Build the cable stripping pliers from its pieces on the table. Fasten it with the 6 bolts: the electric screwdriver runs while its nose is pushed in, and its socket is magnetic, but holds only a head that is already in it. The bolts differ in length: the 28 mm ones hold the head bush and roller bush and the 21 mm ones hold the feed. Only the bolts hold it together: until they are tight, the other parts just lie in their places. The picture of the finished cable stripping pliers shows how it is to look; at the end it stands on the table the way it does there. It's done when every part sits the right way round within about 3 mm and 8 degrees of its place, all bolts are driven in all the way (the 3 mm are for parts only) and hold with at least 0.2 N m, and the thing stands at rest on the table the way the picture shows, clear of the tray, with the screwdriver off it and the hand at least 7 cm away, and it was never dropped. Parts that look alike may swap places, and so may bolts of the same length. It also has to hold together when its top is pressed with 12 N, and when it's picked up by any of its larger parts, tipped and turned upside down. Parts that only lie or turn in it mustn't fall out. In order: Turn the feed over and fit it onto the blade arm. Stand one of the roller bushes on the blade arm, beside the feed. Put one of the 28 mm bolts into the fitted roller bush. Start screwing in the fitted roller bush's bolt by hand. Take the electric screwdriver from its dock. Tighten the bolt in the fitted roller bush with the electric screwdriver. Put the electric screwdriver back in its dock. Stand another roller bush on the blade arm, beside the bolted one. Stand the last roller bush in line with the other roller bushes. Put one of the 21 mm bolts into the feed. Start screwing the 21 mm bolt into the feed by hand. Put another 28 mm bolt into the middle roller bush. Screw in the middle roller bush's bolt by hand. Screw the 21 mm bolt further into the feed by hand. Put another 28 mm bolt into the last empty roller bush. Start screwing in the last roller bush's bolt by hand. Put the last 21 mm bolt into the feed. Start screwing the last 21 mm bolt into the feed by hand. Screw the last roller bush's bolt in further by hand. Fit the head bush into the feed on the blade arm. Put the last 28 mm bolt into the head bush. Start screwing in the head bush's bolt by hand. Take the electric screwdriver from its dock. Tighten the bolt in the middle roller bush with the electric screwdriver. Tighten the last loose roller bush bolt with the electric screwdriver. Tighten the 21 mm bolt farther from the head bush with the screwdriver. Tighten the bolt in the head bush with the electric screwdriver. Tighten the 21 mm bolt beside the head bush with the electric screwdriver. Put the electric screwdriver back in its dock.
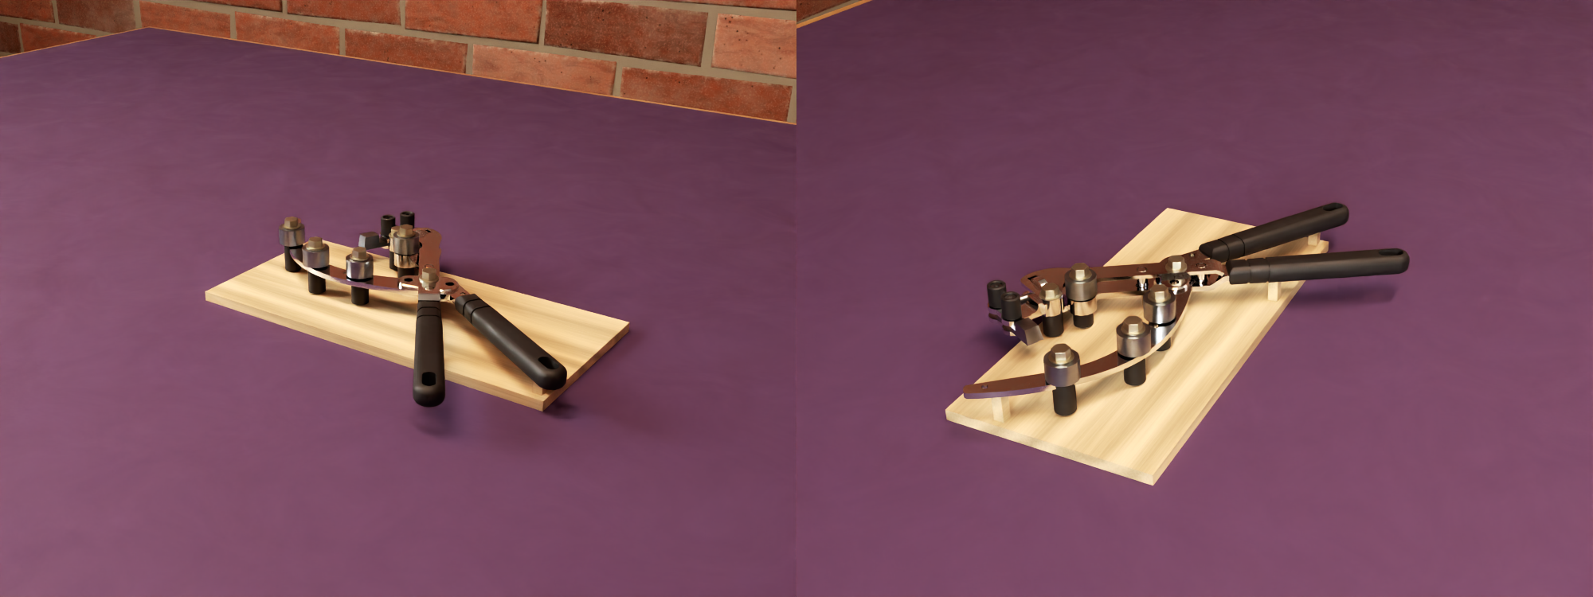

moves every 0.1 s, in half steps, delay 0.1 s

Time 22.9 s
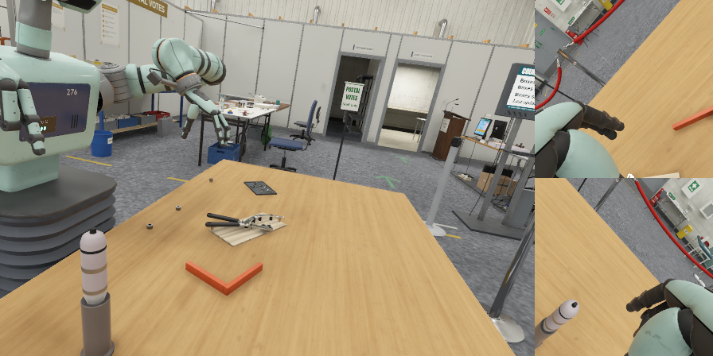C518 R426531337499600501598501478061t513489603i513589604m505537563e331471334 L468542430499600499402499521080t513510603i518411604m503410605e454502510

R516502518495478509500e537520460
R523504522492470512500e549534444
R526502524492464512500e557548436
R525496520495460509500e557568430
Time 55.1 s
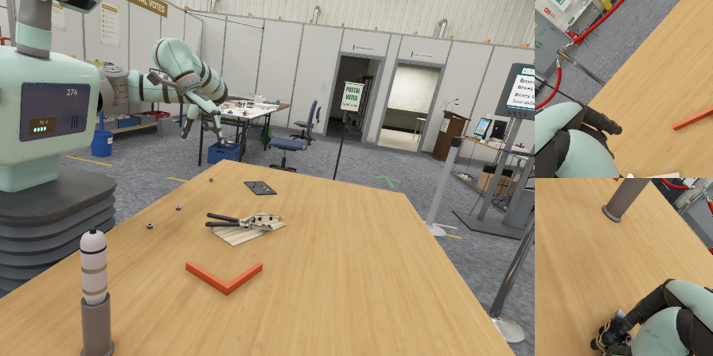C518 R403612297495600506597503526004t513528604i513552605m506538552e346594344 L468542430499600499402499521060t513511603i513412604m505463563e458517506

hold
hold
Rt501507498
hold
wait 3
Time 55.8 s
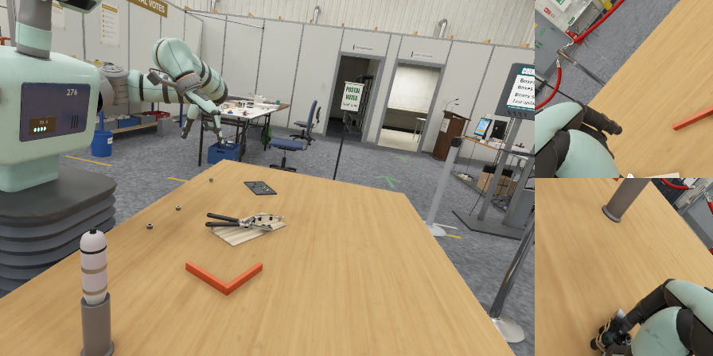C518 R403612297495600506597503526004t513528604i513552605m506538552e346593344 L468542430499600499402499521060t513511603i513412604m505463563e458517506

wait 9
Rt502507498
hold
hold
Ri501491497
hold
hold
hold
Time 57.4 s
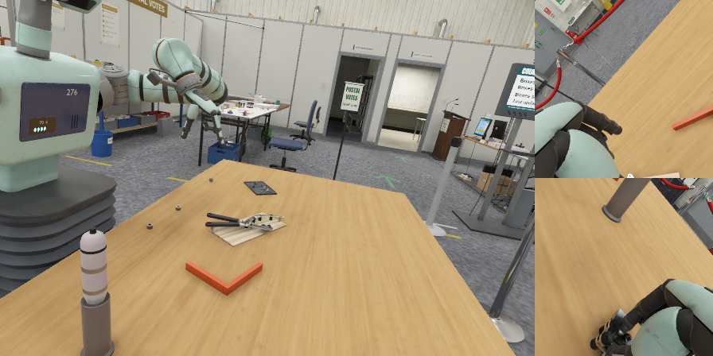C518 R403612297495600506597503526004t513528604i513551605m506538552e346593344 L468542430499600499402499521060t513511603i513412604m505463563e458517506

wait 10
Rt501507498
hold
hold
hold
hold
hold
hold
hold
hold
hold
Ri501492498
hold
hold
hold
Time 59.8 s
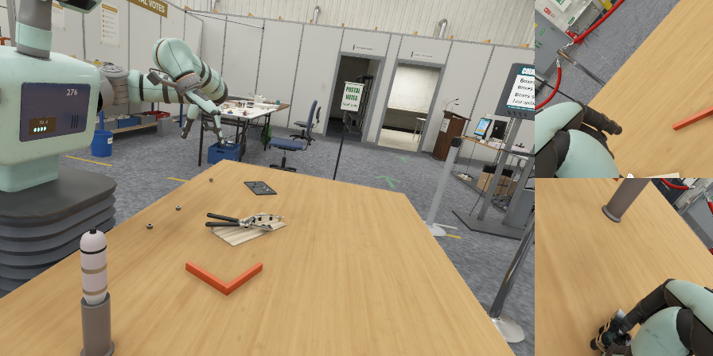C518 R403612297495600506597503526004t513528604i513552605m506538552e346594344 L468542430499600499402499521060t513511603i513412604m505463563e458517506

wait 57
Lt500495501i500505501
L497498503497500500500t500490501i500511501
R499494501 L496506507492500500500t500488501i500512501
R497488503 L495518514483500501500t500487500i500509499
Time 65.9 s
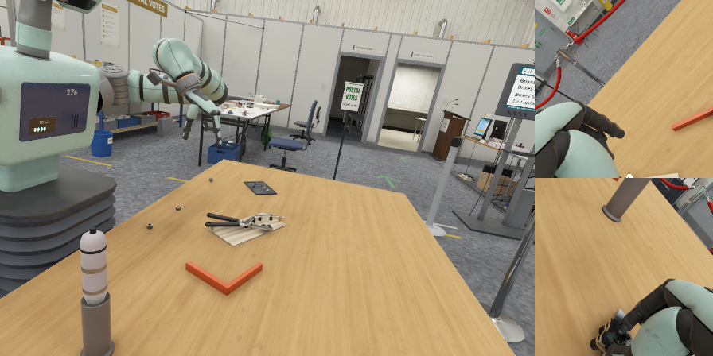C518 R403612297495600506597503526004t513528604i513552605m506538552e346593343 L467543431499600497402500521046t513502605i513423606m505463563e458519508

R497478503 L492528523475500501500t500488500i500508499
R499466504500500500500 L493536529469502501500t500488500i500510500
R500456508501502501500 L494540533465502503500i500508500m500500499e465614561
R502452518505504507500 L494542533462500503500t501480497i501519497m500500497
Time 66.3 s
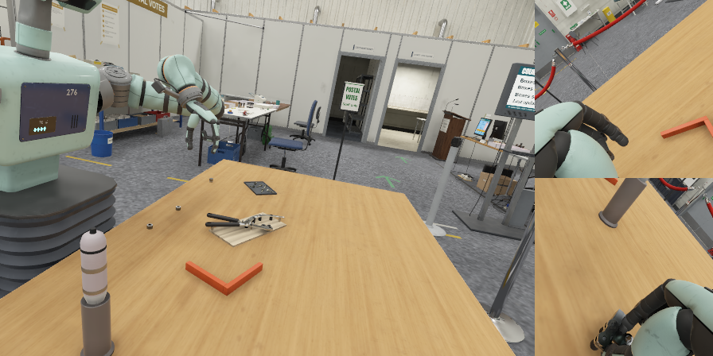C518 R402607297495600506597503525004t513528604i513551605m506538552e344592341 L466549434498597477403503522029t513489605i513432606m505463563e455532516

R507452534509508514500 L493544531463500501500t502468491i503530490
R512456552514512521500e476468464 L493546531463500501500t503467488i504531488m500500497
R515460566517512526500 L493546531463500501500t499512502i499487503m500500502
R515462572519514526500 L493544531463500501500m500500502
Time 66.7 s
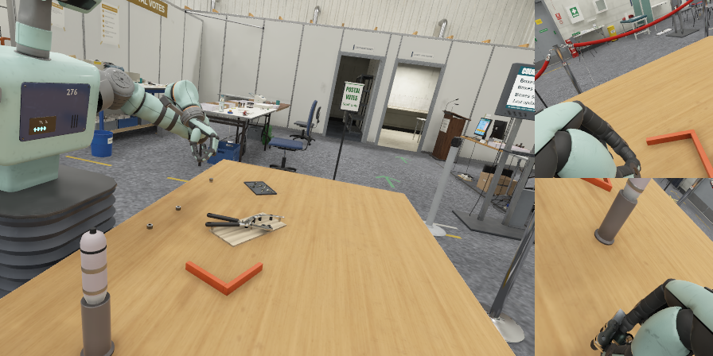C518 R405597308480597515597517519004t513528604i513551605m506538552e336583331 L465560441496585448402508521000t514466600i515456600m505463560e436562533

R514464573519516526500e490454455 L494544530462500503500
R515466572522516526500 L493544529462500503500m500500501
R515466572524516525500 L492546526463500501500
R514466570524514525500e513452460 L492546526463502501500
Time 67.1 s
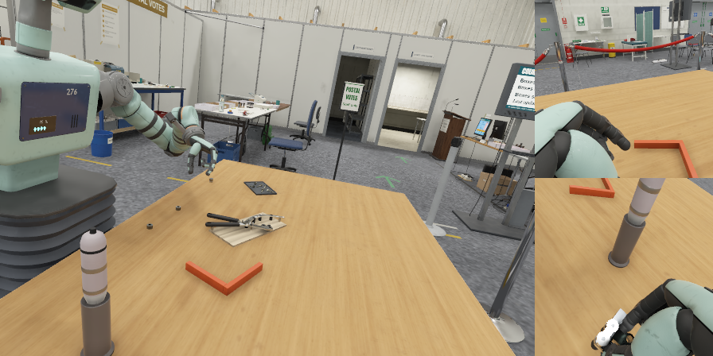C518 R407590325464587533593534511004t513528604i513550605m506538552e335572321 L464570446494567426402512518023t513485604i513436606m505463562e412578542

R513466572524516525500 L492546526462502503500
R513468572522518523500 L492546526462500503500
R514476573516518523500e529472475 L494544521463500501500e427518508
R516488577509520525500 L495540514468500503500
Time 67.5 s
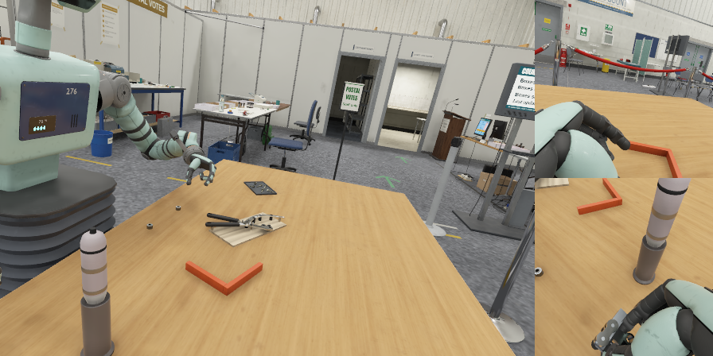C518 R409584339454575548587549507003t513528604i513550605m506538552e338564315 L462578451493547412402515516024t512486604i513436606m505463562e396583545

R517496581505520527500 L496534504476498502500
R516500583504522525500e548482484 L497524489486498501500
R512502582504522525500 L496514480493500502500
R511502579505522527500e555494494 L495506485
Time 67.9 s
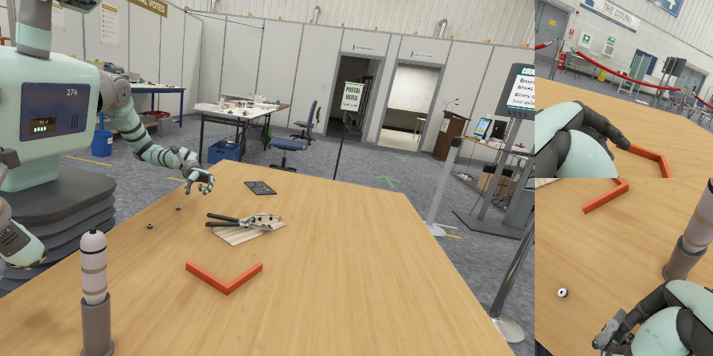C518 R413584360447561559573568495003t513528604i513550605m506538552e350558310 L462585449493532406402515513024t512486604i513436606m505463562e389586544

R513502577507522528500 L497500492
R511502579508522527500e560510506
R513500580509524525500
R513502580511524524500
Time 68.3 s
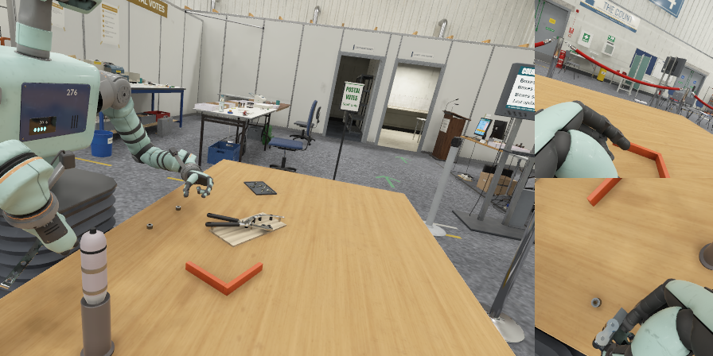C518 R415585377447546571555582488003t513529604i513550605m506538552e363559311 L462586448493532406402515513024t512486604i513436606m505463562e388587542

R512504582512522525500e548532525
R512502582515522525500
R510502580516522523500
R509504579518524522500e528548537
